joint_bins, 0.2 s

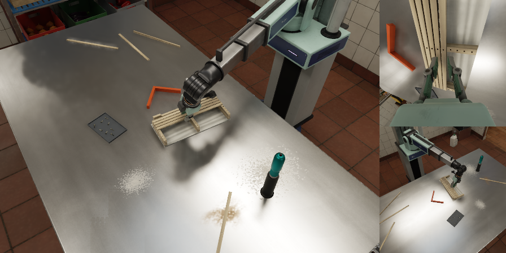R joints -15 85 114 121 -19 -94 22, 707 95 63, -5 -36 -93, 11 92 -36, 22. Torso joints 605. Base. Camera 1202 821 987, -38 -54 -75, -82 58 0

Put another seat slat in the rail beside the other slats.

128 129 128 128 128 127 128 58 128 128 128 128
